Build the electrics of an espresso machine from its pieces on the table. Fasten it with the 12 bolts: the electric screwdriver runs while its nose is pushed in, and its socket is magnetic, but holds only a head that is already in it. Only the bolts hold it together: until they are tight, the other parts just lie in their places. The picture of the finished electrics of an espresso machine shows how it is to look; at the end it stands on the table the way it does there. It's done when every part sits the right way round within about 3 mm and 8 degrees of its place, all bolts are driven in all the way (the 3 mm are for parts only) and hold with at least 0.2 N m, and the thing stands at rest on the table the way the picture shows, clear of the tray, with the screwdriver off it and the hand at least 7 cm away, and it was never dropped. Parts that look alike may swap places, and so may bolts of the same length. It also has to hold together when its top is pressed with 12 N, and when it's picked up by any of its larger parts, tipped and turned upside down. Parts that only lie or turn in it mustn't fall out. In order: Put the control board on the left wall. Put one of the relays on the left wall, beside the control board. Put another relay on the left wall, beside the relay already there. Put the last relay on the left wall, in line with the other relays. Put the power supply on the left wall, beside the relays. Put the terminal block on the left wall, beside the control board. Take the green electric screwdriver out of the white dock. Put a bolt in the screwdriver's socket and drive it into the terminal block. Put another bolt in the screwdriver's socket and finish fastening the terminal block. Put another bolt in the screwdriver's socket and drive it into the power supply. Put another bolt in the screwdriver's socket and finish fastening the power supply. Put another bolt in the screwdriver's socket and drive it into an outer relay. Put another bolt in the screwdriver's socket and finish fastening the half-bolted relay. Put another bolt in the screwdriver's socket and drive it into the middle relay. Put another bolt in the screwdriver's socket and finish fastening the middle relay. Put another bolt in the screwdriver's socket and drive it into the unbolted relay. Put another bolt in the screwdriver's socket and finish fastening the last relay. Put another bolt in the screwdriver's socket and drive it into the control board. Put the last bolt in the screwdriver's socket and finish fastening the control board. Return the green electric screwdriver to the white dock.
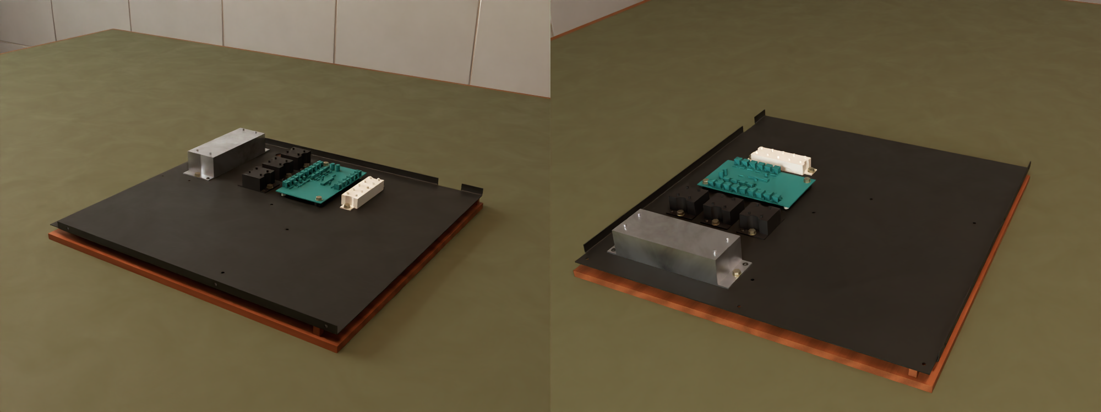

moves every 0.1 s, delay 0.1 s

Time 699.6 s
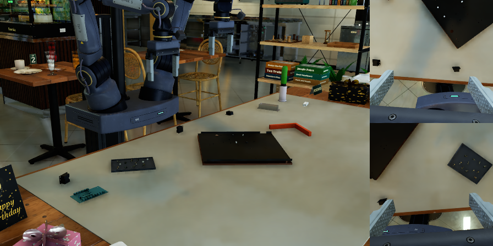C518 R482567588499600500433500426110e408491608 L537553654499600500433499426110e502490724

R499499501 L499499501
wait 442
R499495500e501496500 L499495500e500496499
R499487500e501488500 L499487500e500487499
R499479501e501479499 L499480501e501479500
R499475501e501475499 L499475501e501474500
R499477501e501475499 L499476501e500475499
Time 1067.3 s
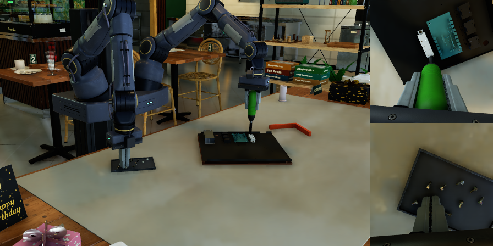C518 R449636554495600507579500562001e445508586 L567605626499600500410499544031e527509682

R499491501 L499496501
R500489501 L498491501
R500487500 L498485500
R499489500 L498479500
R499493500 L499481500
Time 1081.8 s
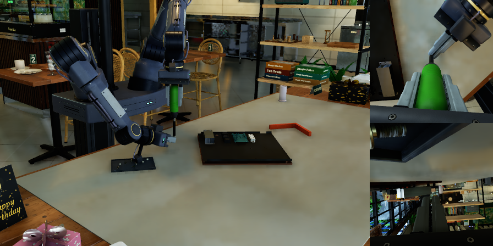C518 R490627597563535570426500567001e410541553 L490594598499600500401499512031e493492664

L500500501500495500500
L500499502
hold
hold
hold
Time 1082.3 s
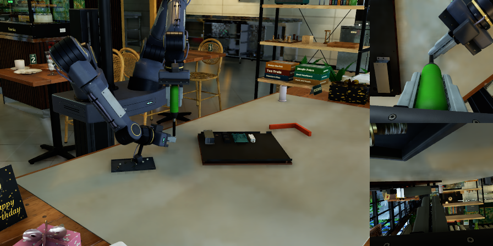C518 R490627597563534570426500567001e410541553 L490594598499600500400499504031e492492664

hold
hold
R500499501500500500515
R500499501500500500507
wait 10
L500498501
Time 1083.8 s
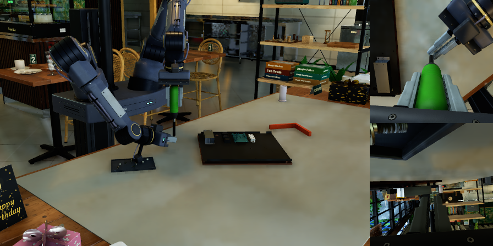C518 R490627597563534570426500567007e410541553 L490594598499600500400499504031e492492664

L500497501
L500495501
L500493501
L499492501
L499492501
L500493501
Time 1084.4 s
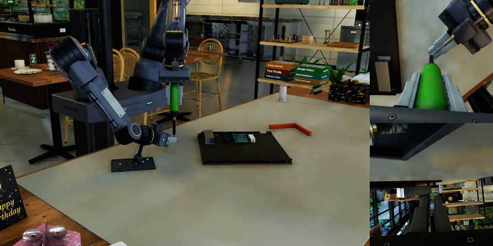C518 R490627597563534570426500567007e410541553 L490592598499600500400499504031e492491664

L500494501
L500496502
hold
hold
hold
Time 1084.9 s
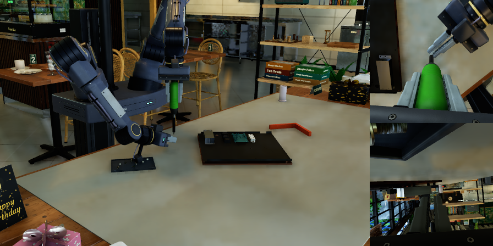C518 R490627597563534570426500567007e410541553 L490590598499600500400499504031e492491665

hold
L500498501
hold
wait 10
R499499501
R497498499499500503500 L504499505500501500500
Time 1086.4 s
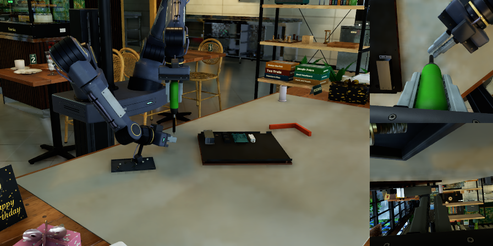C518 R490627597563534570426500567007e410541553 L490590598499600500400499504031e492491665

R494497495497501507500 L509499510500503500500
R490495489495502512500 L516500518500505500500
R486494483494504517500 L523500525500508500500
R482493479492505521500 L529501530500510500500
R479494476490506523500 L532501532500512500500
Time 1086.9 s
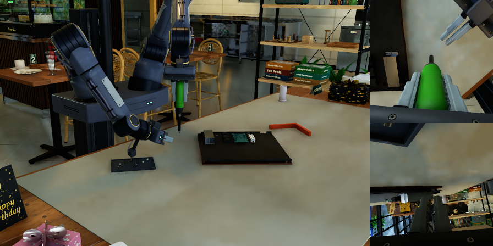C518 R486625592558549565429491570007e412529557 L497591604499600500401499511031e495489670

R478496475489507523500 L533501533500512500500
R477498474489507523500 L532501533500512500500
R477499473488508523500 L532501533500512500500
R477500472487509523500 L531502532500511500500
R478501473487510522500 L525504527500509500500
